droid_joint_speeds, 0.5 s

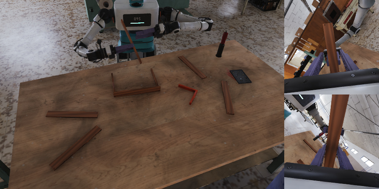R joints 44 41 -34 94 145 -69 -117, 442 -55 997, -17 98 11, 69 4 72, 41. L joints 82 62 -72 129 -49 21 -83, 389 -13 1045, 17 -98 -11, -69 -4 -73, 62. Torso joints 210. Base. Camera 1585 -84 1693, -71 6 -70, 8 100 0

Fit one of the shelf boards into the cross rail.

[0.00, 0.00, 0.00, 0.00, 0.00, 0.00, 0.00, 0.75, 0.13, -0.24, -0.21, -0.08, -0.22, -0.17, 0.18, 0.51, 0.000, 0.000, 0.000, 0.000]
